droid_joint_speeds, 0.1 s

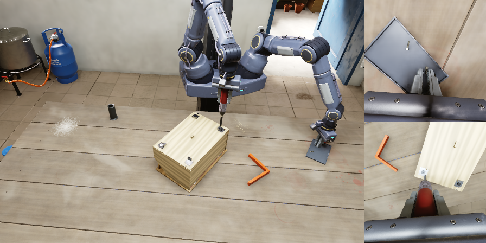R joints -55 31 -48 102 4 60 33, 427 -125 321, -1 1 -100, -42 -91 -1, 32. L joints 6 67 -39 80 30 35 44, 496 403 15, 0 0 -100, -100 2 0, 9. Torso joints 590. Base. Camera 1309 -475 1033, -73 14 -67, 18 98 1

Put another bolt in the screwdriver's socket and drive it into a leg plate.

[0.02, 0.01, 0.01, 0.03, 0.01, -0.05, -0.01, 0.80, 0.00, 0.00, 0.00, 0.00, 0.00, 0.00, 0.00, 1.00, 0.000, 0.000, 0.000, 0.00]
